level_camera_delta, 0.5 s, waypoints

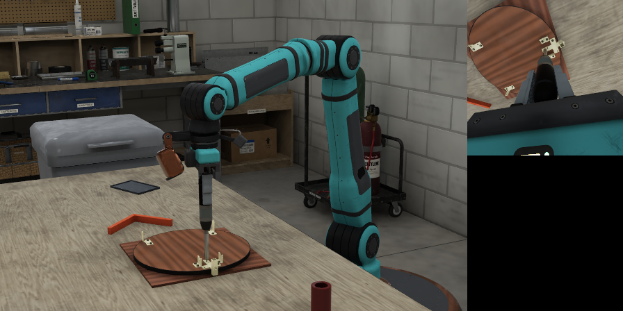R -74 462 1547, 0 100 0, 24 0 -97, 31. Camera 644, 0 23 97, 100 2 0

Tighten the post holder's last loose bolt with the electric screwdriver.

R499499500499502499490
